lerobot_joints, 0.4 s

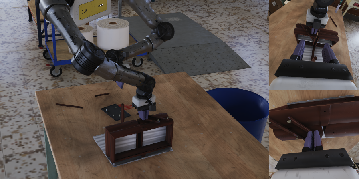R joints 66 25 -111 89 66 -60 -81, 458 -110 181, 0 0 -100, -42 -91 0, 6. L joints 44 21 -117 118 -39 -83 -83, 312 -30 273, 83 -43 -36, -46 -89 0, 54. Torso joints 584. Base. Camera 1321 -1507 1174, -49 74 -46, 83 56 2
{"right_j1.pos": 65.9, "right_j2.pos": 25.1, "right_j3.pos": -111.4, "right_j4.pos": 88.5, "right_j5.pos": 65.7, "right_j6.pos": -59.7, "right_j7.pos": -80.7, "right_grip.pos": 6, "left_j1.pos": 44.0, "left_j2.pos": 20.9, "left_j3.pos": -116.6, "left_j4.pos": 118.2, "left_j5.pos": -38.9, "left_j6.pos": -82.9, "left_j7.pos": -83.0, "left_grip.pos": 58, "t1.pos": 584.3, "forward.pos": 0.0, "left.pos": 0.0, "turn_left.pos": 0.0}

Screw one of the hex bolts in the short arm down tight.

{"right_j1.pos": 60.2, "right_j2.pos": 26.8, "right_j3.pos": -102.4, "right_j4.pos": 88.8, "right_j5.pos": 61.2, "right_j6.pos": -65.5, "right_j7.pos": -28.1, "right_grip.pos": 0, "left_j1.pos": 44.0, "left_j2.pos": 20.9, "left_j3.pos": -116.6, "left_j4.pos": 118.2, "left_j5.pos": -38.9, "left_j6.pos": -82.9, "left_j7.pos": -83.0, "left_grip.pos": 58, "t1.pos": 584.0, "forward.pos": 0.0, "left.pos": 0.0, "turn_left.pos": 0.0}
